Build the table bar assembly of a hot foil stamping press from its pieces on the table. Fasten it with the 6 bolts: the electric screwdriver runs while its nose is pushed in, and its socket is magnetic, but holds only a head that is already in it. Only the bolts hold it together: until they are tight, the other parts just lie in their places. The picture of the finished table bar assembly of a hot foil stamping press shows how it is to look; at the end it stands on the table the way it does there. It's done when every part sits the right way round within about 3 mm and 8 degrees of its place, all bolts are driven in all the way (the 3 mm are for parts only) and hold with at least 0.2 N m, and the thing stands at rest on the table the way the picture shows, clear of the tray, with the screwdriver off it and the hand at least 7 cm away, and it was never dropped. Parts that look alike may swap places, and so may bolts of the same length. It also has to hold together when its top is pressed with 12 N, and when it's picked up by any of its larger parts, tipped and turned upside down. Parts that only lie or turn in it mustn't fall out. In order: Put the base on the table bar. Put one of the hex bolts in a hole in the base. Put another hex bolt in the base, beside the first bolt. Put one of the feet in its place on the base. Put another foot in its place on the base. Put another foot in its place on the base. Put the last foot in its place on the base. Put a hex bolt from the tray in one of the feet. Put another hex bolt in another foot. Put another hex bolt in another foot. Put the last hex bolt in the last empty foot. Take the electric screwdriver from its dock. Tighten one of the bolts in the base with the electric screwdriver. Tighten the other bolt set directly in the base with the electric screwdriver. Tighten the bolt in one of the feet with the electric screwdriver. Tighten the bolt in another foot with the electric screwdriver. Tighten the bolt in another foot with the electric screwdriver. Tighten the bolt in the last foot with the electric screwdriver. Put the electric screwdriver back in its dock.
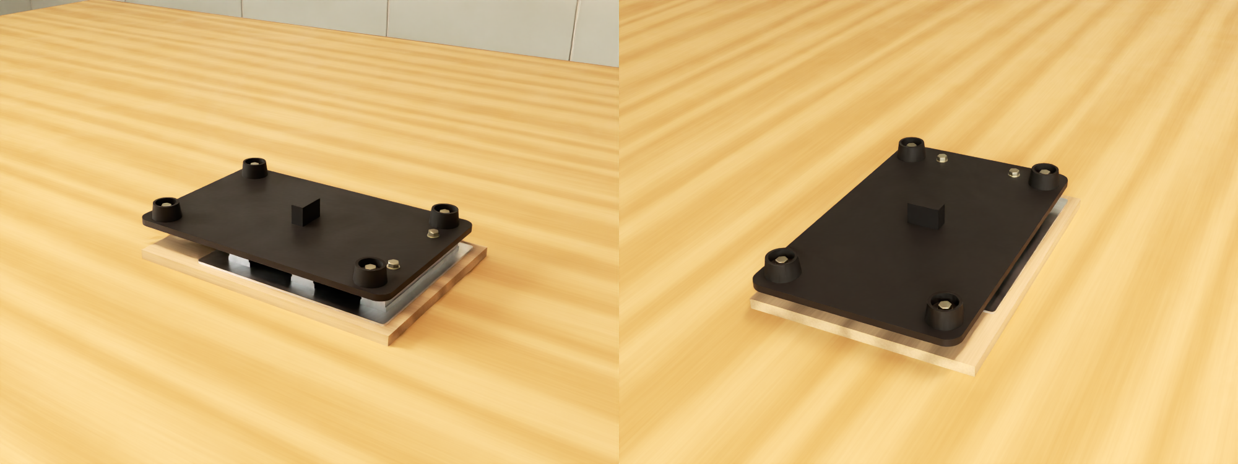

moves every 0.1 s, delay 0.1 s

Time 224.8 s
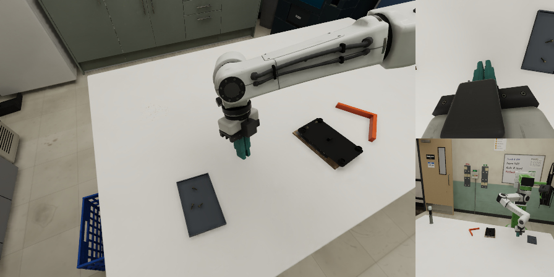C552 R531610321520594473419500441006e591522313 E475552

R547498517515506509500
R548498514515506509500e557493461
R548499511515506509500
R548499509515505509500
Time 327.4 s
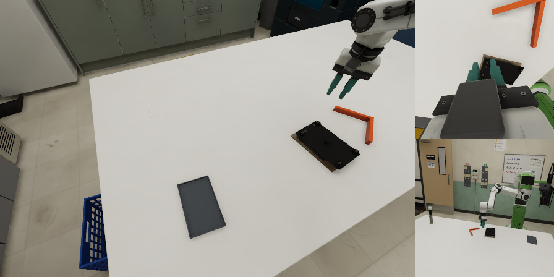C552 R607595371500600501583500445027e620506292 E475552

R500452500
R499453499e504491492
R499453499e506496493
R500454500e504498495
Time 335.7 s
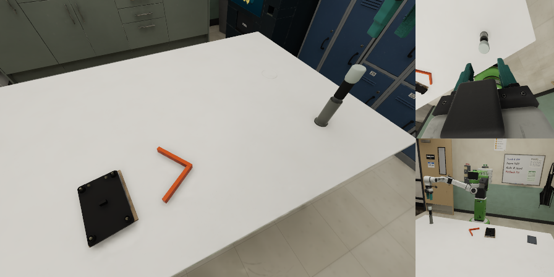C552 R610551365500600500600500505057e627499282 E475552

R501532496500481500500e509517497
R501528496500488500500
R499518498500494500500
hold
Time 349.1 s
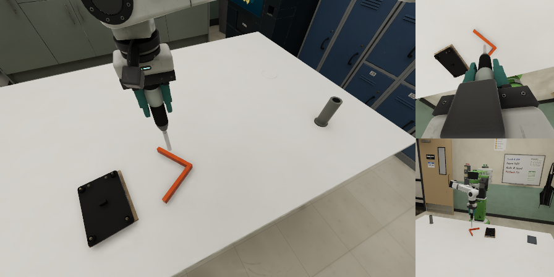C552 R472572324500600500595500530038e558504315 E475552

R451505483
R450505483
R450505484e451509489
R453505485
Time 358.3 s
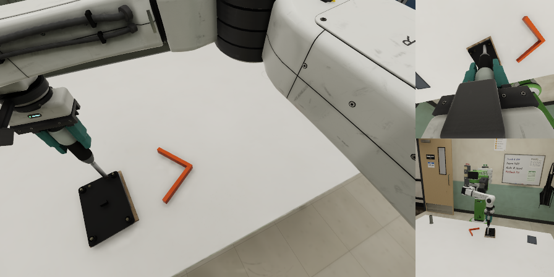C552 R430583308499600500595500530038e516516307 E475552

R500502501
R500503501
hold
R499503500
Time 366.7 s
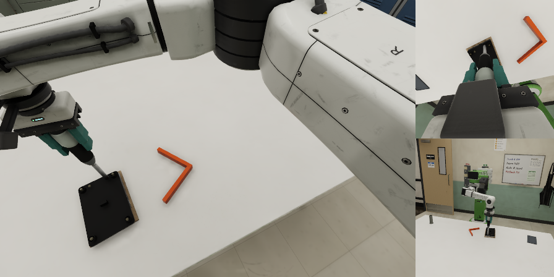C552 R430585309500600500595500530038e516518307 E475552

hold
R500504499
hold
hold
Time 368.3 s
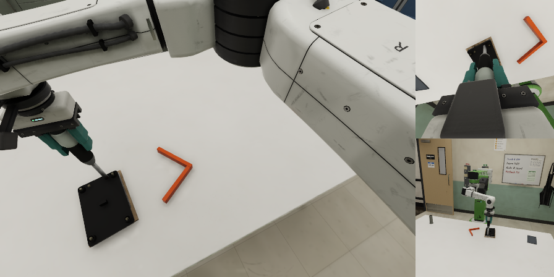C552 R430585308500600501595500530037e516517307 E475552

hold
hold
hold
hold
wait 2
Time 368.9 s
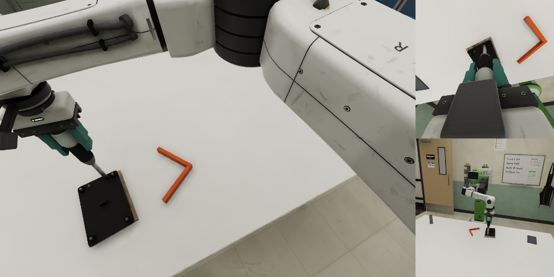C552 R430585308500600501595500530037e516517307 E475552

hold
hold
hold
hold
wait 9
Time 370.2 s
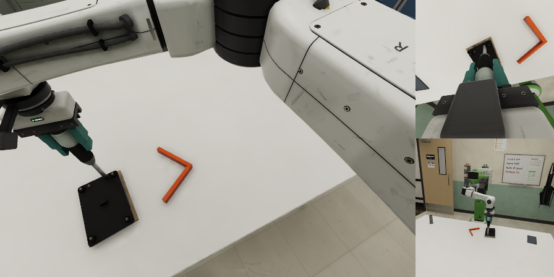C552 R430585308500600501595500530037e516517307 E475552

hold
hold
hold
hold
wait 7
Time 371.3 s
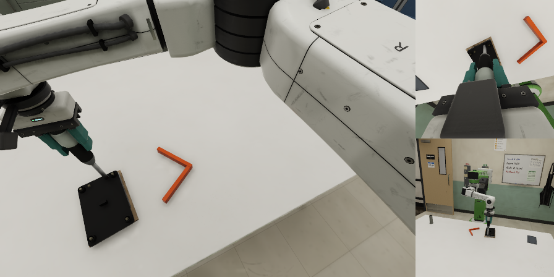C552 R430585308500600501595500530037e516517307 E475552

hold
hold
hold
hold
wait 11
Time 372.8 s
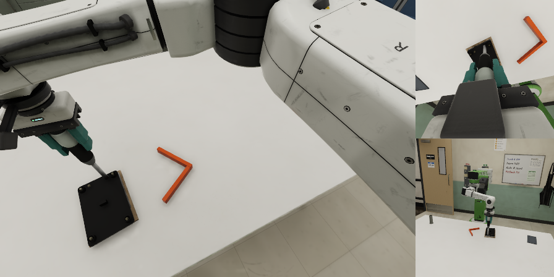C552 R430585308500600501595500530037e516517307 E475552

hold
hold
hold
hold
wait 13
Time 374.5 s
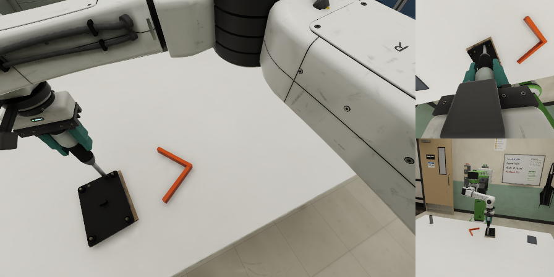C552 R430585308500600501595500530037e516517307 E475552

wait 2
R501497500
R500486500
R492482497
R478482492
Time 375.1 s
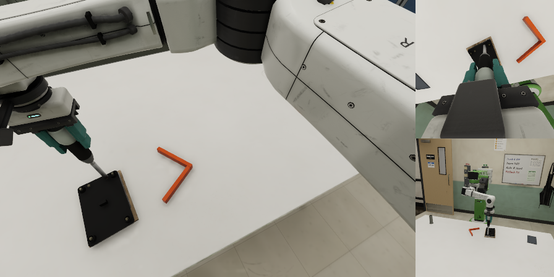C552 R430582308500600501595500530037e516516307 E475552

R473491489e473497484
R478499491
R488502496
R495501498
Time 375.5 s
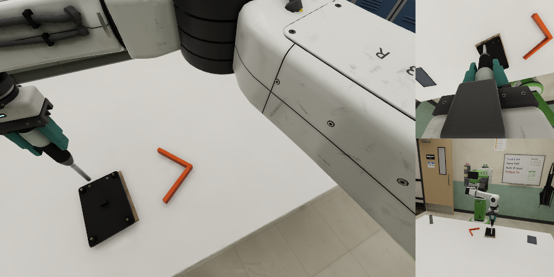C552 R420580305500600500595500530037e507516302 E475552

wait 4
R500499500
hold
hold
hold
R501500498
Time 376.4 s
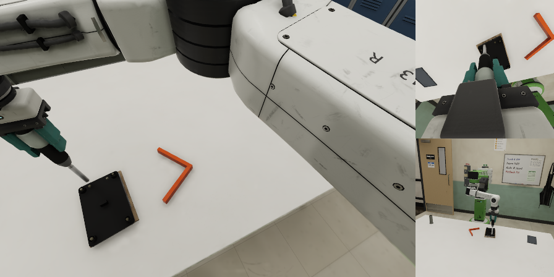C552 R419581305500600501595500530037e506517301 E475552

R502501496
R502502495
R502502495
R501502495
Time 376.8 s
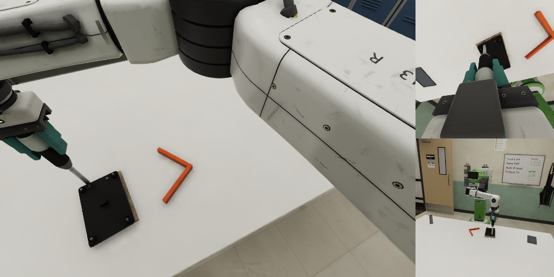C552 R420582303500600501595500530037e506517301 E475552

R501502497
R500502498
R500501499
R500500499
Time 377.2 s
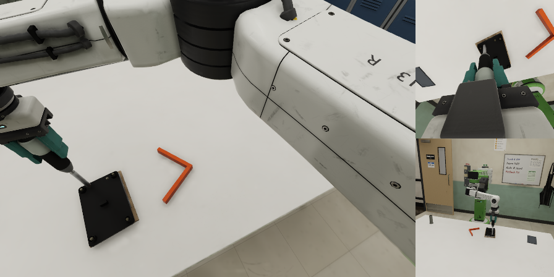C552 R420583302500600501595500530037e507518302 E475552

R500500500
hold
R500501500
hold
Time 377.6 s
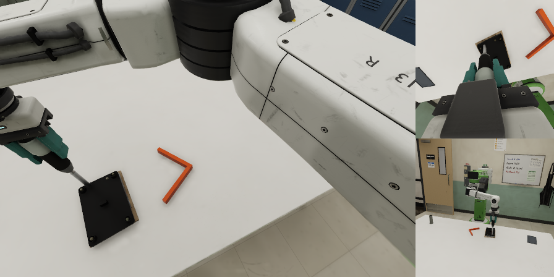C552 R420583302500600501595500530037e506518302 E475552

R500502501
R500503501
hold
R501501500
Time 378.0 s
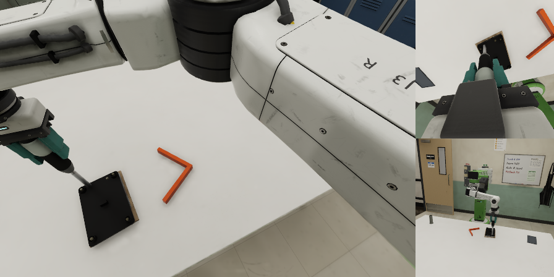C552 R420584302500600500595500530037e506519302 E475552

R501503499
R501504499
R500504499
R500505499
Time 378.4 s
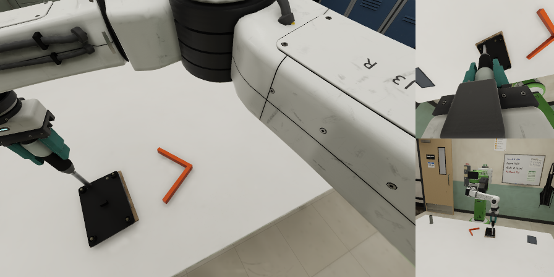C552 R420584302499600501595500530037e507519302 E475552

hold
R501504500
hold
hold
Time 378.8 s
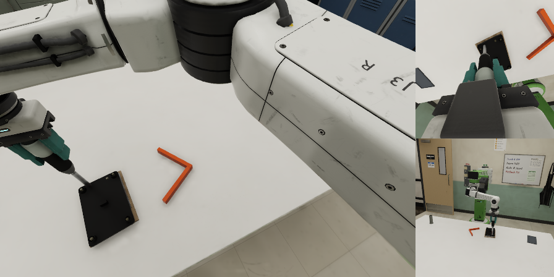C552 R420585302500600501595500530037e506519302 E475552

hold
hold
R500504499
hold
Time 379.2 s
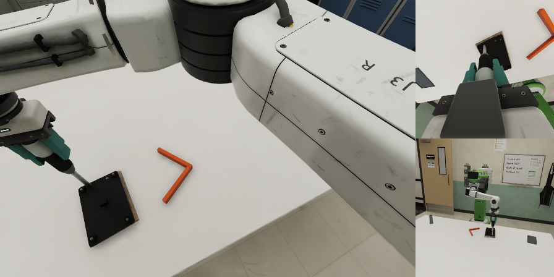C552 R420585302499600501595500530037e507519302 E475552

hold
hold
R501504500
hold
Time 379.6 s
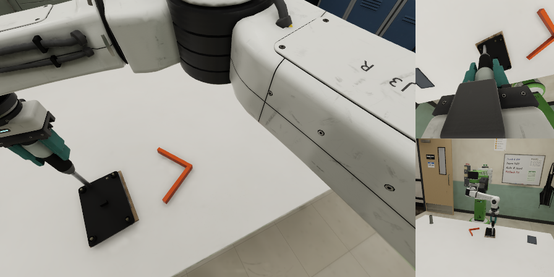C552 R420585302500600501595500530037e506519302 E475552

hold
hold
hold
hold
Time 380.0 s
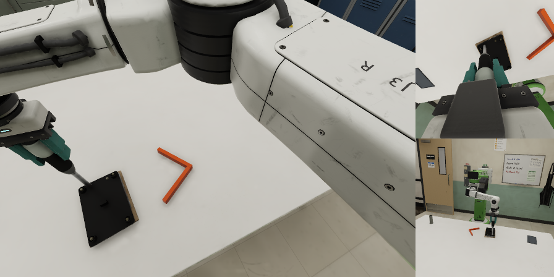C552 R420585302500600501595500530037e506519302 E475552

hold
hold
R501504499
hold
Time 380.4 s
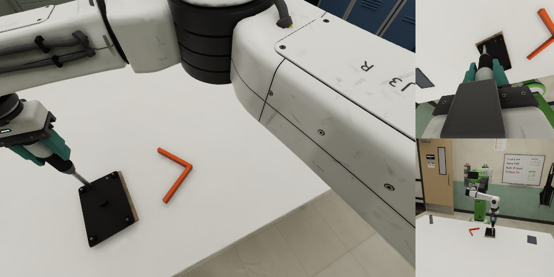C552 R420585302499600501595500530037e506519302 E475552

hold
hold
hold
hold
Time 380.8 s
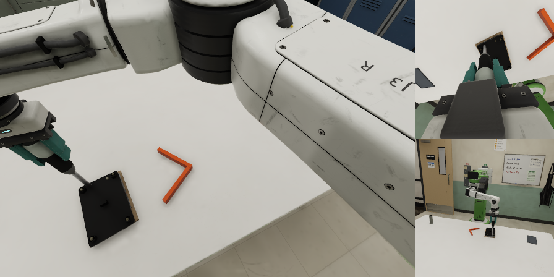C552 R420585302499600501595500530037e507519302 E475552

R500504500
hold
hold
hold
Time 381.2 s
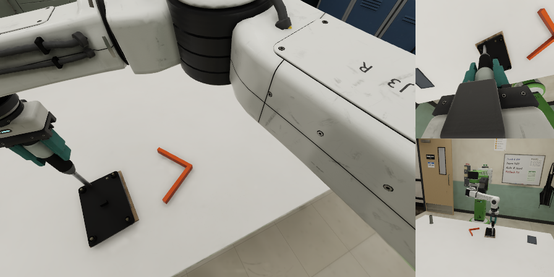C552 R420585302500600501595500530037e506520302 E475552

hold
R501504499
hold
hold
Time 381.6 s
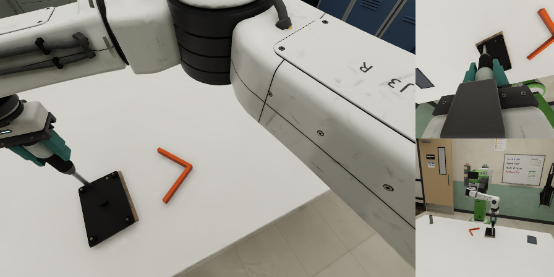C552 R420586302500600501595500530037e506520302 E475552

R500504500
hold
hold
hold
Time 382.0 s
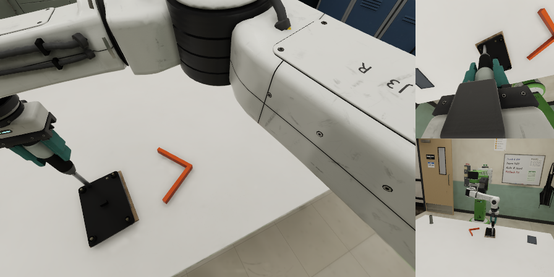C552 R420586302500600501595500530037e506520302 E475552

hold
hold
hold
hold
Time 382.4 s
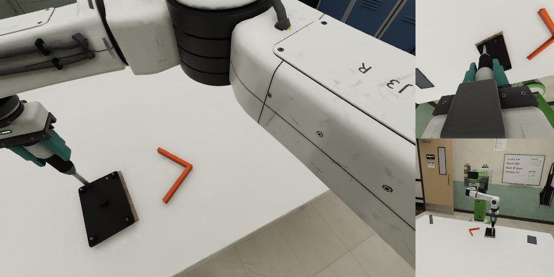C552 R420586302500600501595500530037e506520302 E475552

hold
hold
hold
hold
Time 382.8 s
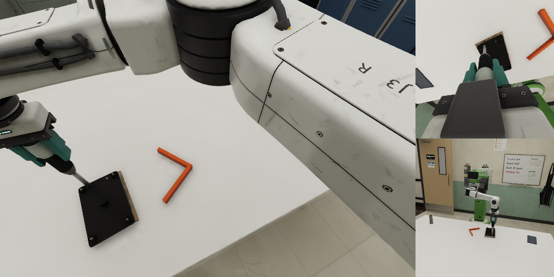C552 R420586302500600501595500530037e506520302 E475552

hold
hold
hold
hold
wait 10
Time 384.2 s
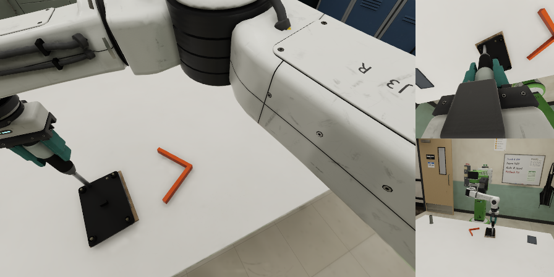C552 R420586302500600501595500530037e506520302 E475552

hold
hold
hold
hold
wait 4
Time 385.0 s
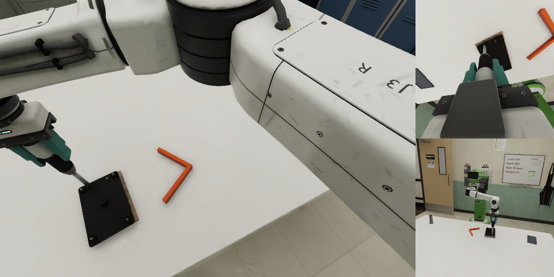C552 R420586302500600501595500530037e506520302 E475552

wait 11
R501500500
R501494500e501493500
R499487500
R495480499
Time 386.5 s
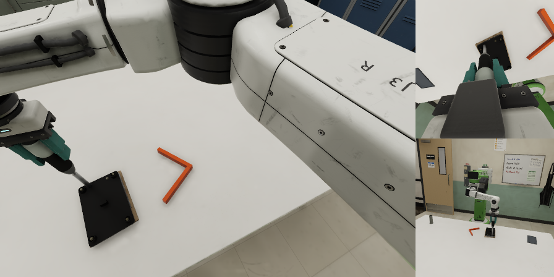C552 R420585302499600501595500530037e507519302 E475552

R491480498
R490491497
R492498497
R496500499
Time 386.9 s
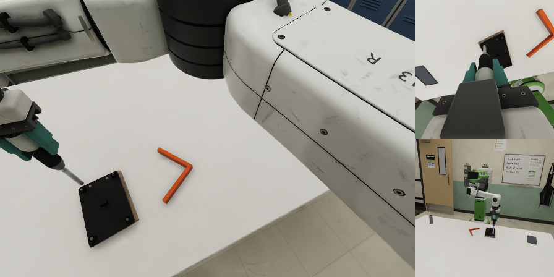C552 R417579301500600500595500530037e504516299 E475552

R499499500
hold
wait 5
R500499499
R501501497
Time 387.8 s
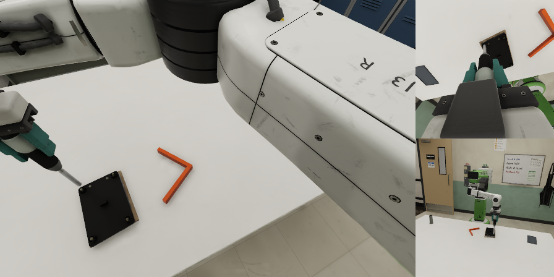C552 R416580301500600501595500530037e503517299 E475552

R501502495
R502502495
R502502496
R502502498
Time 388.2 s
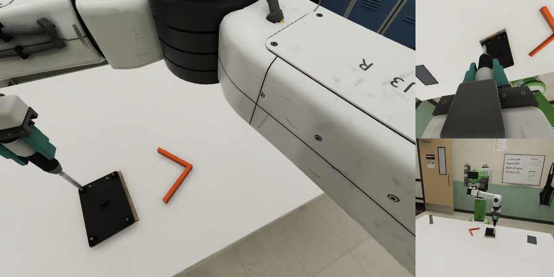C552 R416581300500600501595500530037e503517299 E475552

R501501499
R500501499
R500501499
hold
